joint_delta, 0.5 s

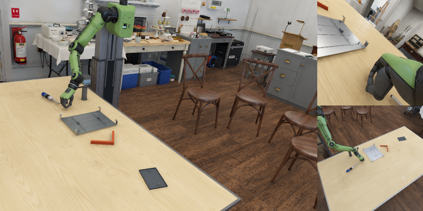R joints -8 40 66 -43 75, 356 -577 770, 2 -6 -100, 44 -90 7, 0, tips 18 38 106, 20 51 107, 6 44 64, -10 42 58. Torso joints 820. Base. Camera 2032 -1304 1657, -67 63 -40, 63 76 15

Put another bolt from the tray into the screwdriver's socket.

R475519553466521500t501503499i501497498m500500500r500499501 B500500500
